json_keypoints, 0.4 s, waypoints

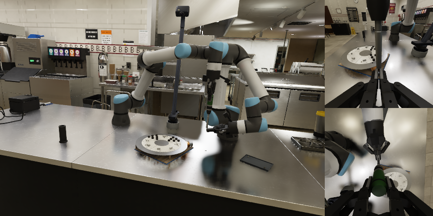R 344 260 335, 1 -1 -100, 98 -20 1, 30. L 346 283 138, -9 -96 -26, -100 9 0, 2. Camera 1476 231 532, -95 -21 -25, -23 97 5
{"right": {"points": [343.4, 261.0, 455.4, 319.7, 265.3, 335.3, 368.4, 255.2, 335.6]}, "left": {"points": [356.4, 398.6, 168.2, 335.0, 284.0, 137.5, 356.5, 282.0, 137.6]}}

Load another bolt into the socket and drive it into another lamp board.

{"right": {"points": [342.6, 261.0, 455.4, 334.2, 262.5, 335.3, 353.7, 258.4, 335.6]}, "left": {"points": [356.6, 398.7, 167.9, 328.0, 284.8, 137.5, 363.5, 281.4, 137.6]}}
